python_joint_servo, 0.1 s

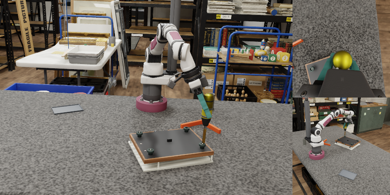R joints -11 54 49 3 86 -107, 537 216 194, 4 45 -89, 100 -7 0, 36. Camera 1596 27 608, -94 -3 -33, -5 100 4
arm.servo_j([-0.195, 0.941, 0.850, 0.056, 1.493, -1.866])
arm.gripper.move(0.036)

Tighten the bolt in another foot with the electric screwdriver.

arm.servo_j([-0.194, 0.938, 0.851, 0.050, 1.493, -1.865])
arm.gripper.move(0.000)
